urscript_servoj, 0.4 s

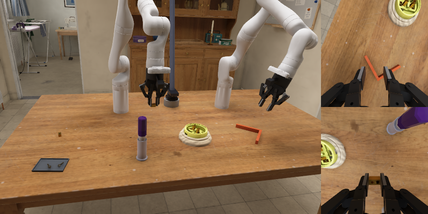R joints 31 18 15 105 -5 58 -9, 435 -199 210, 0 -1 -100, 9 -100 1, 22. L joints -17 28 -8 95 -17 63 85, 501 314 199, -3 -34 -94, -92 -36 16, 36. Camera 1357 -371 578, -90 20 -39, 20 98 4
servoj([0.5456, 0.3152, 0.2693, 1.8255, -0.0870, 1.0111, -0.1502]) # right
rq_move(188) # right
servoj([-0.2884, 0.4829, -0.1380, 1.6622, -0.2966, 1.1053, 1.4893]) # left
rq_move(147) # left

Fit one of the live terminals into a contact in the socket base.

servoj([0.7275, 0.3995, 0.2348, 1.7330, -0.1012, 1.0242, -0.2930]) # right
rq_move(254) # right
servoj([-0.2873, 0.4834, -0.1374, 1.6607, -0.2956, 1.1070, 1.4874]) # left
